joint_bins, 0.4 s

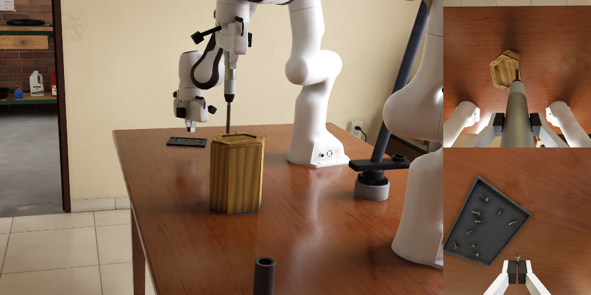R joints -56 16 24 147 -1 23 -50, 440 -576 71, 0 12 -99, -31 94 11, 2. L joints -50 8 99 110 -9 71 52, 447 -39 399, 1 0 -100, -1 -100 0, 31. Camera 860 1435 626, -25 -92 -29, -97 25 3

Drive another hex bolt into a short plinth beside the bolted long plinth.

118 97 159 133 225 192 151 14 128 128 128 128 128 128 128 69
